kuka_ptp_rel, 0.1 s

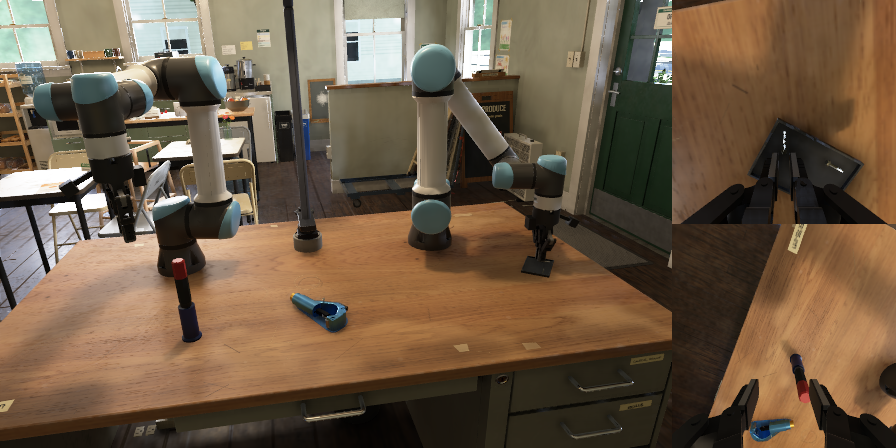R joints -13 -2 95 92 90 53, 553 -398 330, 1 0 -100, -91 -41 -1, 54. L joints -71 -1 143 142 90 10, 295 692 37, 0 0 -100, 99 -16 0, 11. Camera 1472 -83 659, -92 12 -37, 14 99 -4

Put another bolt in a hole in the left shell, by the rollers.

L: PTP_REL {A1 0.00, A2 0.44, A3 0.18, A4 0.62, A5 0.00, A6 0.00}
